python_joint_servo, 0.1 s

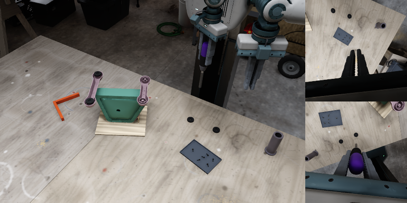R joints 116 1 -101 114 -70 71 -44, 399 106 334, 0 0 -100, -48 -88 0, 33. L joints 111 55 -94 113 -76 98 -93, 539 313 400, 3 3 -100, -48 88 1, 7. Torso joints 756. Base. Camera 1266 409 976, -61 -38 -70, -53 85 0
right.servo_j([2.026, 0.015, -1.762, 1.989, -1.214, 1.235, -0.770])
right.gripper.move(0.033)
left.servo_j([1.943, 0.959, -1.643, 1.972, -1.330, 1.706, -1.624])
left.gripper.move(0.007)
torso.move(0.756)
base.move(0.000, 0.000, 0.000)

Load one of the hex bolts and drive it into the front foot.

right.servo_j([2.065, 0.099, -1.727, 2.029, -1.163, 1.279, -0.811])
right.gripper.move(0.023)
left.servo_j([1.844, 0.922, -1.697, 2.023, -1.472, 1.584, -1.552])
left.gripper.move(0.009)
torso.move(0.760)
